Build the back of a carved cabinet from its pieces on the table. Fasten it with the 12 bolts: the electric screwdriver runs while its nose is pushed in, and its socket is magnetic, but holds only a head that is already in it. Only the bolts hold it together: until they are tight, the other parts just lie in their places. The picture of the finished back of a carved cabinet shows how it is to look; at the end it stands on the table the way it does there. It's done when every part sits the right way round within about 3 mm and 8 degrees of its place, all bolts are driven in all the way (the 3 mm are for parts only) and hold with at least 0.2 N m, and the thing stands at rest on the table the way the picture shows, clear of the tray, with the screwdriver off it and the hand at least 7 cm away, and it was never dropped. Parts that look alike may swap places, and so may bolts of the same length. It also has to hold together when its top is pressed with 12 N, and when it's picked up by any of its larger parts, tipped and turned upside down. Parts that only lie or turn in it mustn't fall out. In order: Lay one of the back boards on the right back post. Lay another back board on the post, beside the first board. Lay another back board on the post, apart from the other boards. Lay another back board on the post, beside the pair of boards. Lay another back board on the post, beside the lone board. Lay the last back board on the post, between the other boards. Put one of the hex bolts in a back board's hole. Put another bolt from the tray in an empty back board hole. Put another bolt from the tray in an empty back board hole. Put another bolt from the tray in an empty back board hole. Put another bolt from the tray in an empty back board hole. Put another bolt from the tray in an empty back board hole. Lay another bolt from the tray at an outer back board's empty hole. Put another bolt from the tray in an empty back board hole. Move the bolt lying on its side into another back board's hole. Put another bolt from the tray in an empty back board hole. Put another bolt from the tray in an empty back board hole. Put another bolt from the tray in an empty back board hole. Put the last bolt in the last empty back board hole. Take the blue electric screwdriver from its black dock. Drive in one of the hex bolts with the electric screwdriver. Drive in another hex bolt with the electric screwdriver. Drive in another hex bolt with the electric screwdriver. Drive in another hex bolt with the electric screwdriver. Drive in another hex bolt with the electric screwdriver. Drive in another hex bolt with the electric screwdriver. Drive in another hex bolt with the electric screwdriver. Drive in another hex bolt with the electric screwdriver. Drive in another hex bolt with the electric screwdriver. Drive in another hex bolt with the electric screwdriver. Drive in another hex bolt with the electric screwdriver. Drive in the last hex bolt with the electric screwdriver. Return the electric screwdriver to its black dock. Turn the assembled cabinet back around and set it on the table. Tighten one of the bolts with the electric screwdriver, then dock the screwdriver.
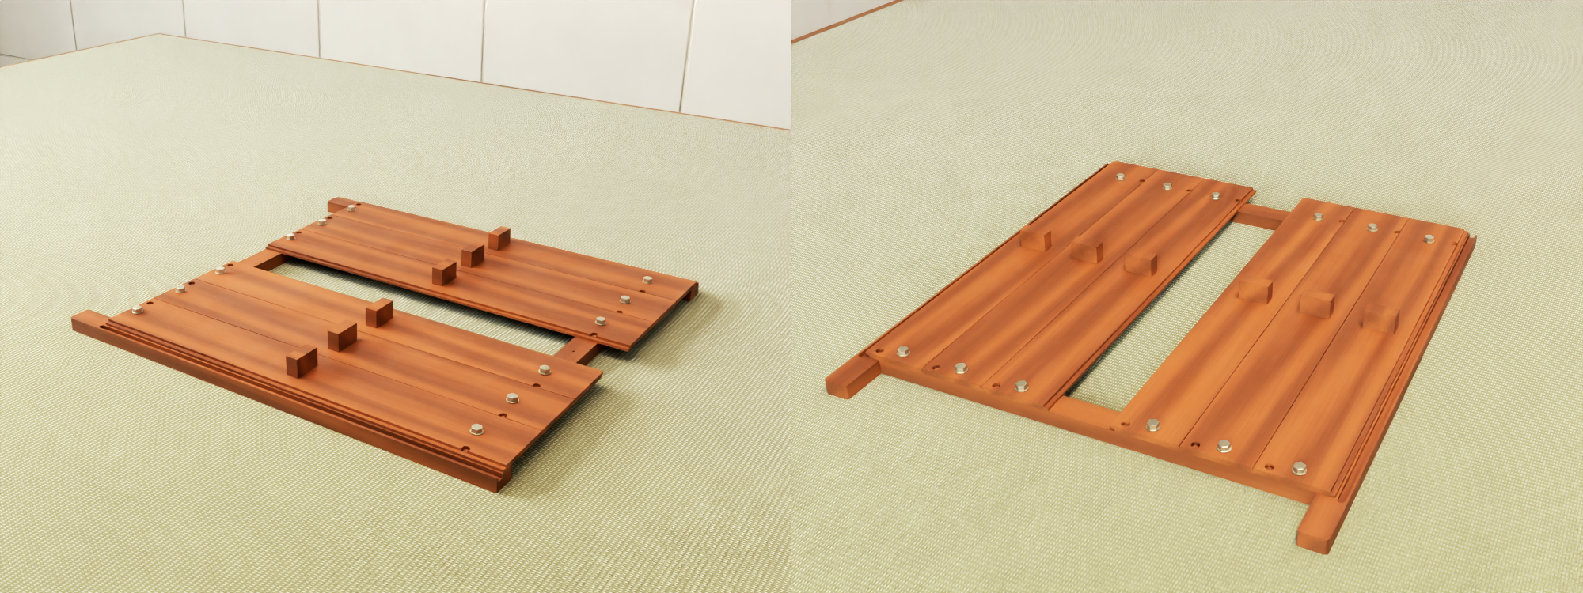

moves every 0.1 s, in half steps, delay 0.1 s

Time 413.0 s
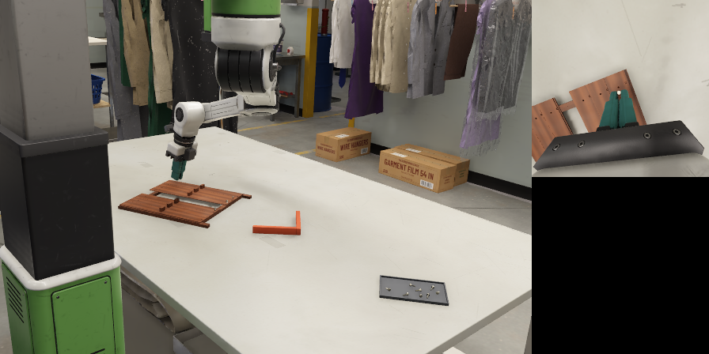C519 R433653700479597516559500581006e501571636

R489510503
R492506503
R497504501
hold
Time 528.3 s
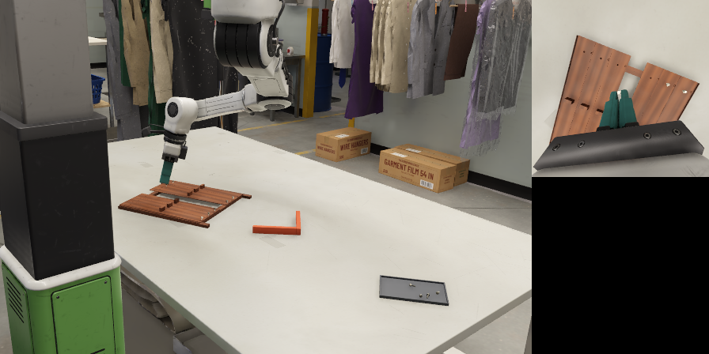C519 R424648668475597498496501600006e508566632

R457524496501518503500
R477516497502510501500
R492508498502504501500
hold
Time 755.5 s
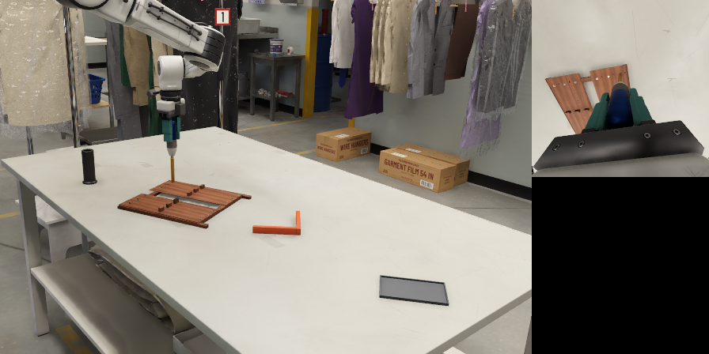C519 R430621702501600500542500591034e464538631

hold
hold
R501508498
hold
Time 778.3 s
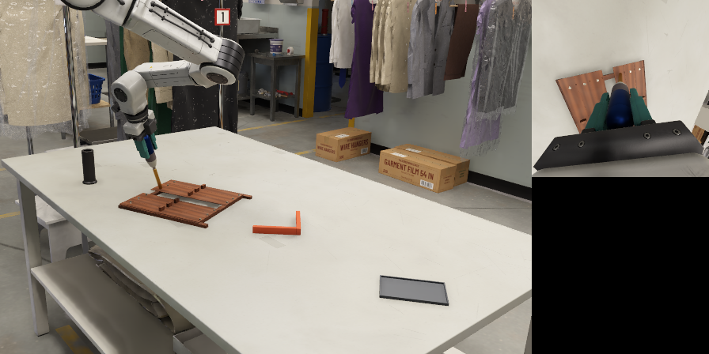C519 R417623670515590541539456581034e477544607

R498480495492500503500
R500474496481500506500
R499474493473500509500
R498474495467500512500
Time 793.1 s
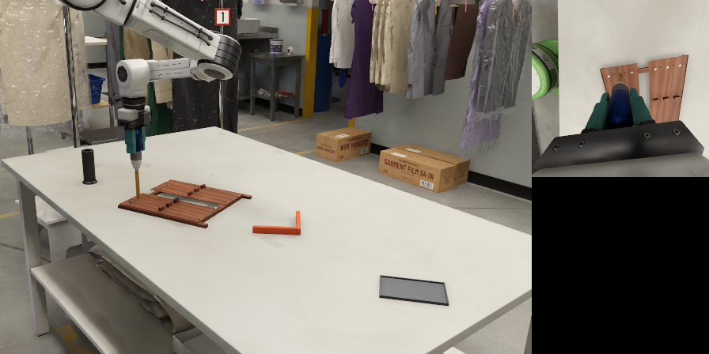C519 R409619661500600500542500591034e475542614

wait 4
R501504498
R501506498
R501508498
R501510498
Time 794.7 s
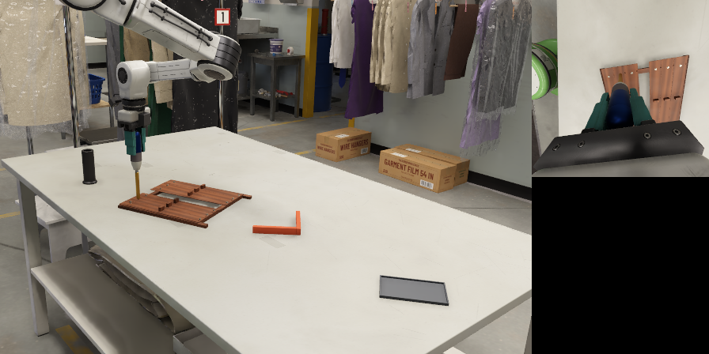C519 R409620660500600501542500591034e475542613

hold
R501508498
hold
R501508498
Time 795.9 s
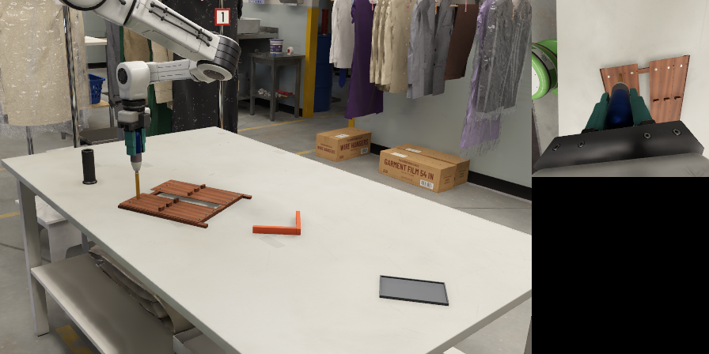C519 R409621661500600500542500591034e475542614

hold
hold
hold
R500508500
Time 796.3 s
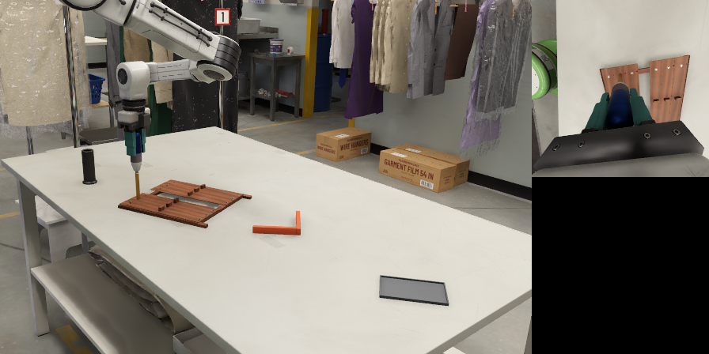C519 R409621661500600500542500591034e475542614

hold
hold
hold
hold
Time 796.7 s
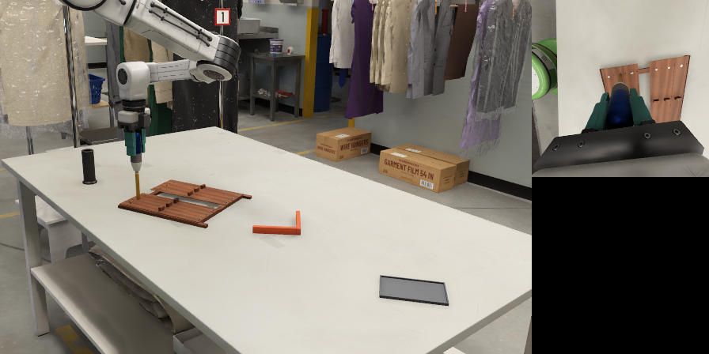C519 R409621661500600500542500591034e475542614

hold
R500508500500502500500
hold
hold
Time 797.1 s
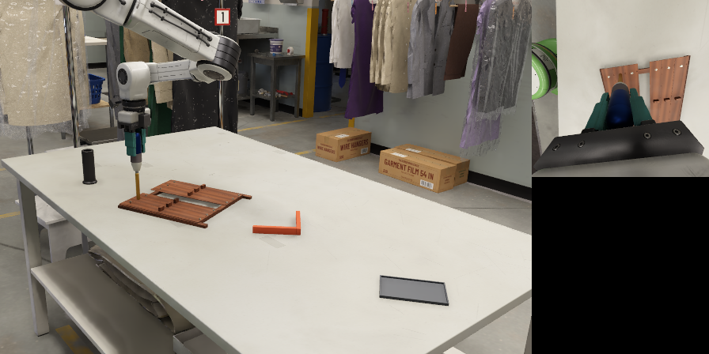C519 R409621661500600500542500591034e475542614

R499508497
hold
hold
hold
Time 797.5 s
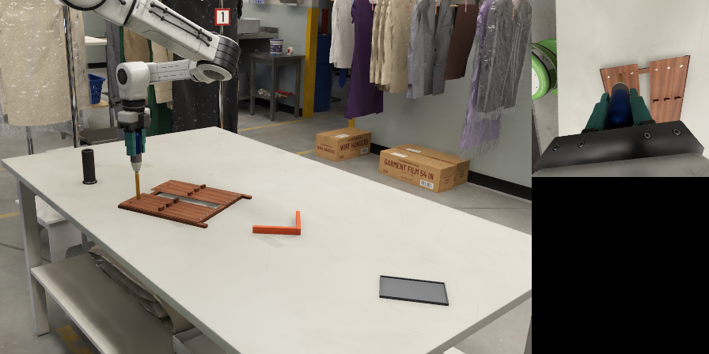C519 R409621661500600500542500591034e475542614

hold
hold
hold
hold
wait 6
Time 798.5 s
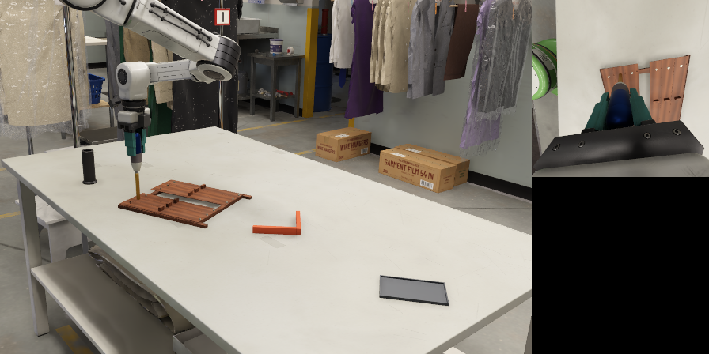C519 R409621661500600500542500591034e475542614

hold
hold
hold
hold
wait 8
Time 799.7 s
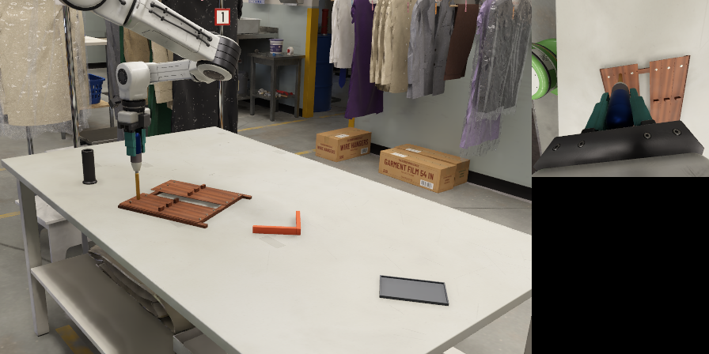C519 R409621661500600500542500591034e475542614

hold
hold
hold
hold
hold
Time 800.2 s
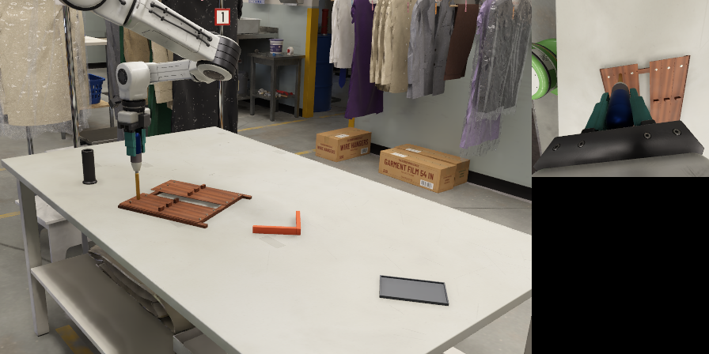C519 R409621661500600500542500591034e475542614

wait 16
R501506498
R501504498502500501500
R508502493504500505500
R514500487508500511500
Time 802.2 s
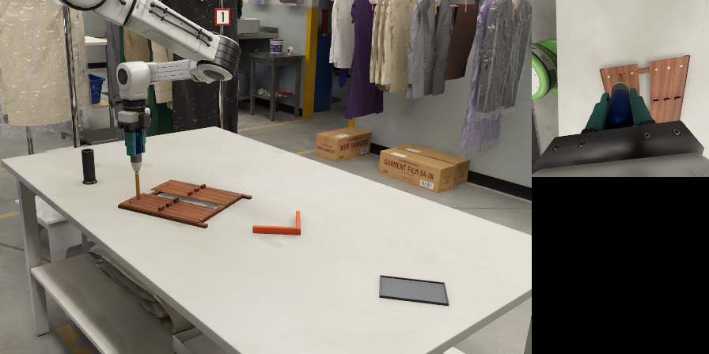C519 R409621660500600500542500591034e475542613

R524502476516500517500
R530506468523500525500
R537510463525500529500
R537512463525500529500
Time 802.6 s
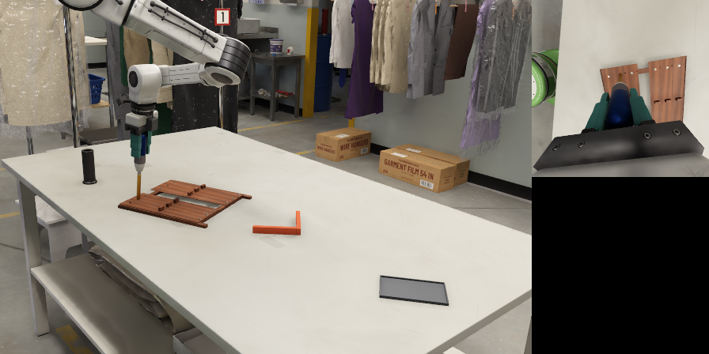C519 R415621655483597515543493590034e485543588

R532510469521500524500
R523508478516502517500
R514498487
R503486495501500498500
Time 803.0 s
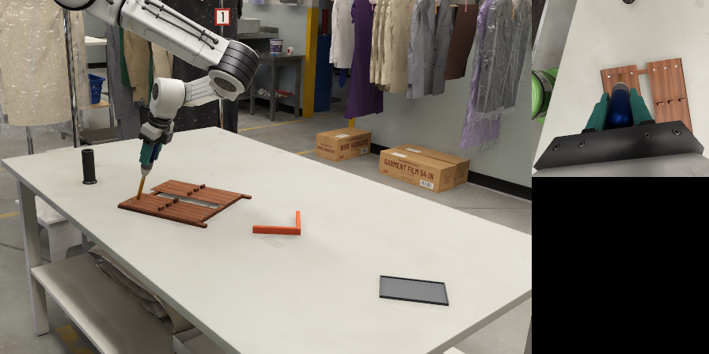C519 R421623650468590529545487589034e486542571

R487478500491498491500
R475474501483500485500
R464472504478500477500e491502588
R459474506476500472500
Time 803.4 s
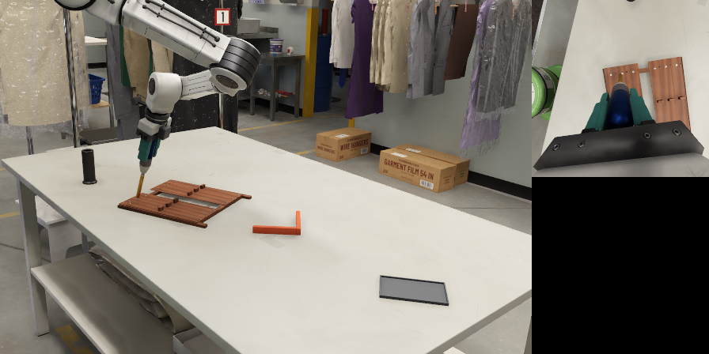C519 R418619649476595522544491590034e486541581

R456478506476500472500
R461486505477500475500
R470492505482500482500
R479496505489500487500
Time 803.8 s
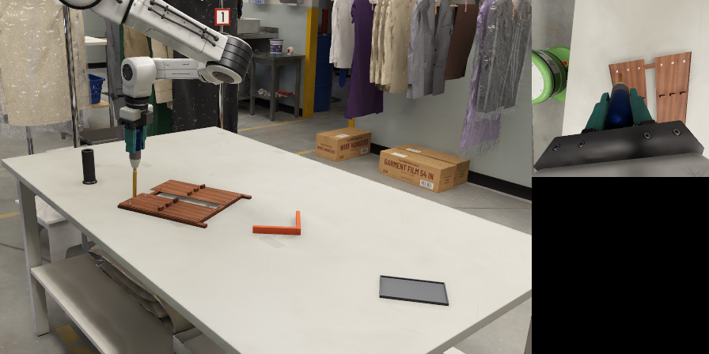C519 R410615650493600506542497591034e481541600

R487498502493500492500
R494502499
R498504499
R498502499500500500500
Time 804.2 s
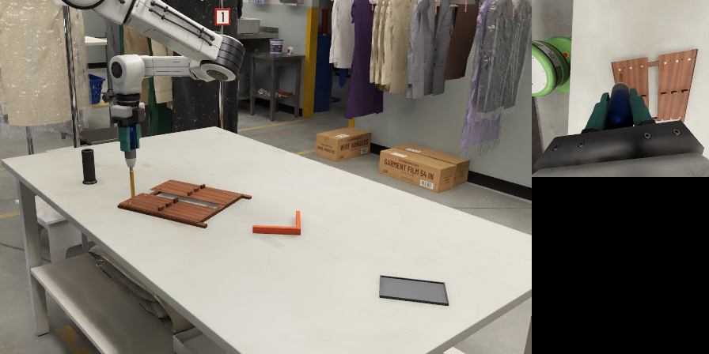C519 R407615651500600500542500591034e477542609

hold
R500498500
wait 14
R497498501
R496498503
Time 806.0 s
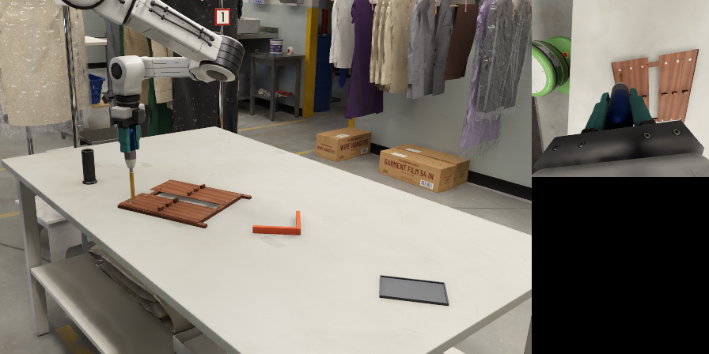C519 R407616651500600500542500591034e477542609

R492500503
R489502503
R488504505
R490504506
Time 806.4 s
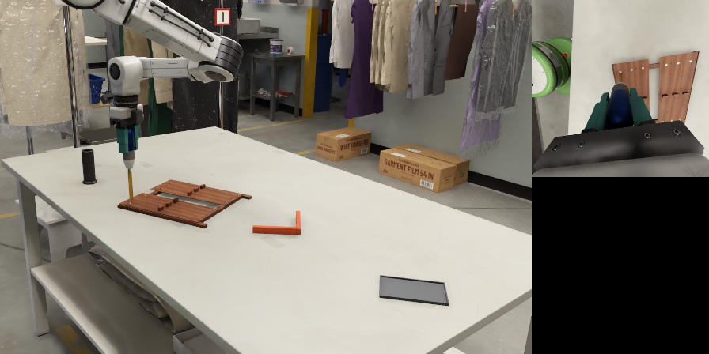C519 R406616652500600500542500591034e476543610

R494504503
R496504503
R499506502
R500506500
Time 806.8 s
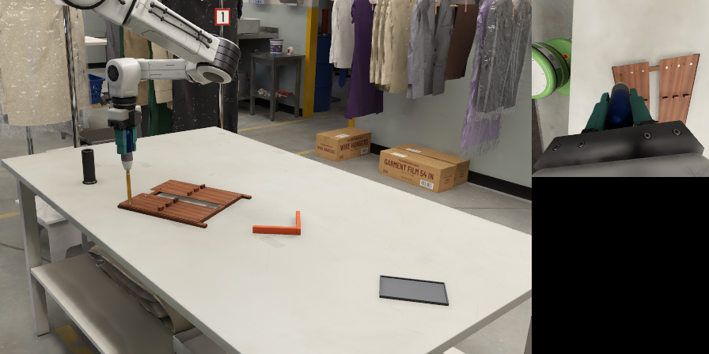C519 R404618653500600500542500591034e474544612

R500504500
R498506499
R498508499
hold
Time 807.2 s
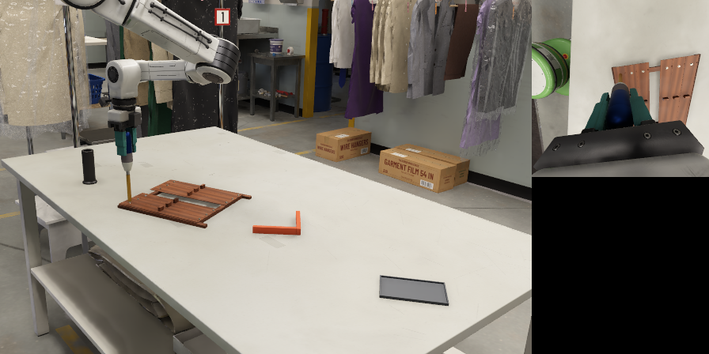C519 R404619653500600500542500591034e474544612

R501506498
hold
hold
hold
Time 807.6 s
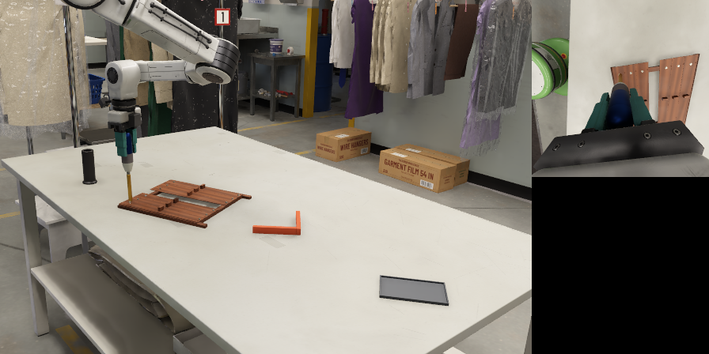C519 R404619653501600500542499591034e474544612

hold
R500504500
hold
hold
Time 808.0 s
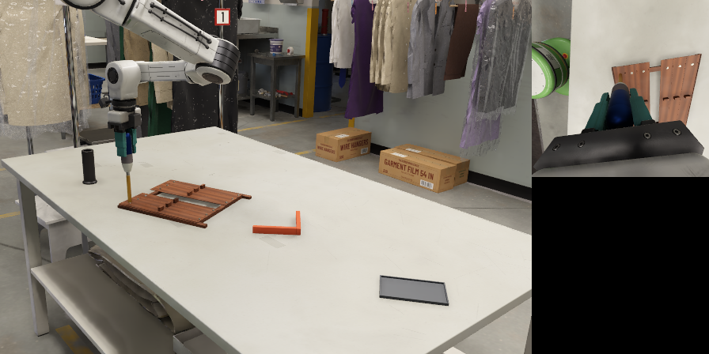C519 R404619653500600500542500591034e474544612

hold
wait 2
R500504500
R500506500
R500508500
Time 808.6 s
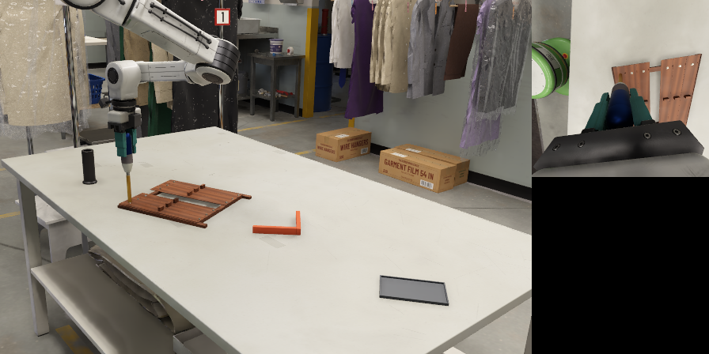C519 R404620653500600500542500591034e474544612

R500508500
R498510499
hold
hold
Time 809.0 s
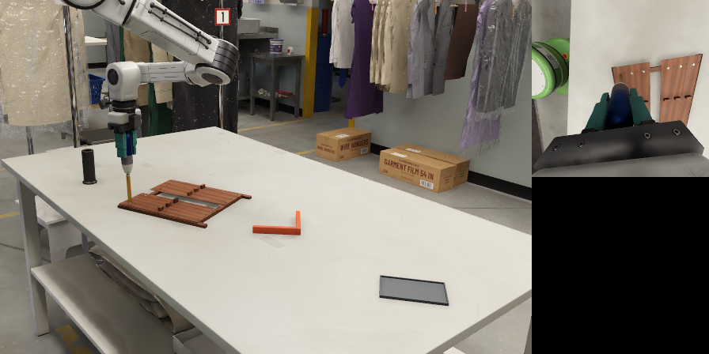C519 R404620653501600500542500591034e474545612

R500508500
hold
hold
R498508499
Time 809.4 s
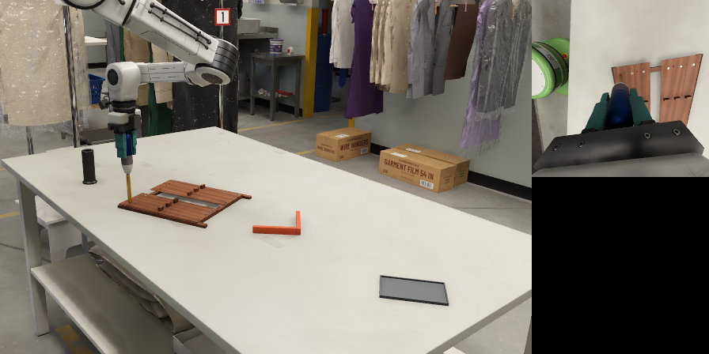C519 R404620653501600500542500591034e474545612

hold
hold
hold
hold
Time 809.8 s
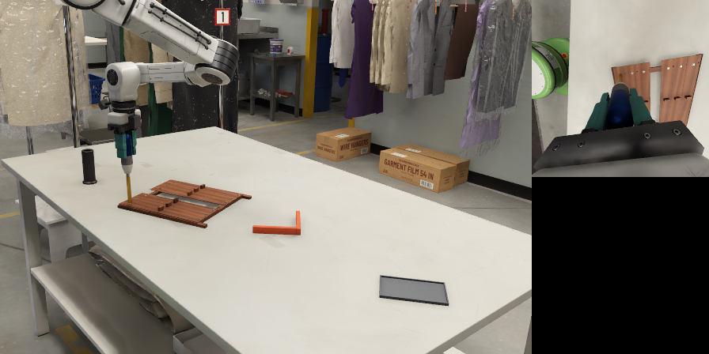C519 R404621653501600500542500591034e474545612

hold
hold
R498508499
hold
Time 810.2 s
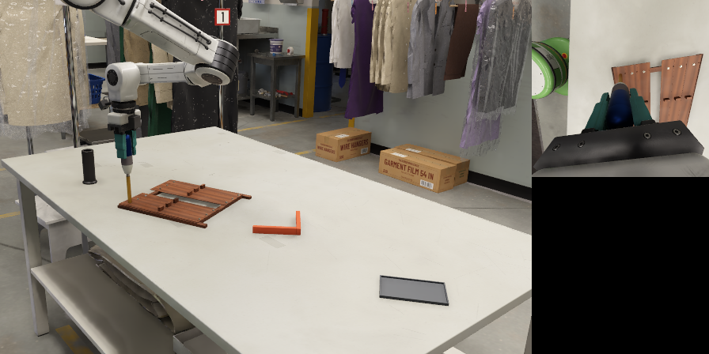C519 R404621653501600500542500591034e474545612

R501508498
hold
hold
R498508499
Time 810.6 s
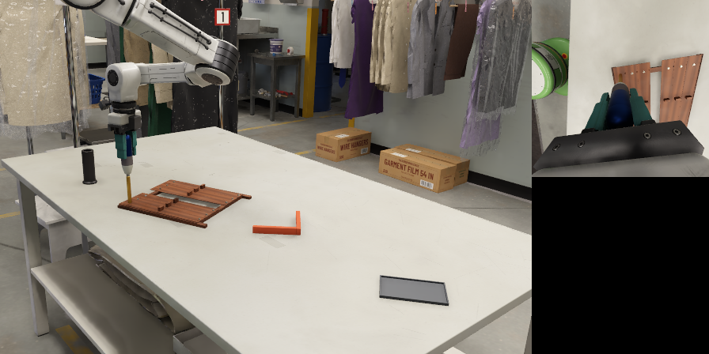C519 R404621652500600500542500591034e474545612

hold
R498508499
hold
hold
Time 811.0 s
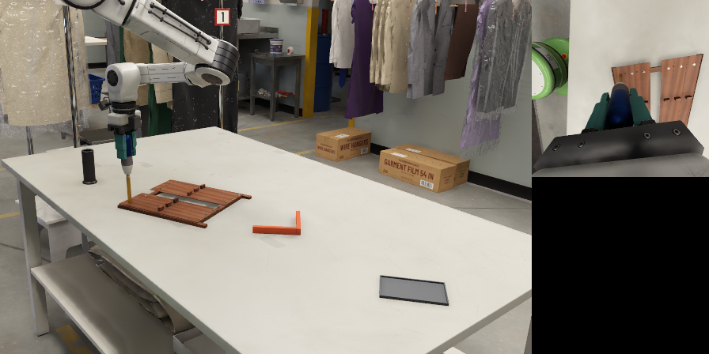C519 R404621652501600500542500591034e474545612

hold
hold
hold
hold
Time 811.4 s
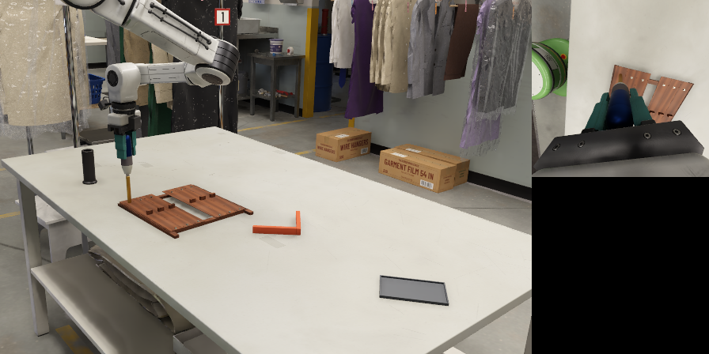C519 R404621653500600502541499591034e474545611

hold
hold
hold
hold
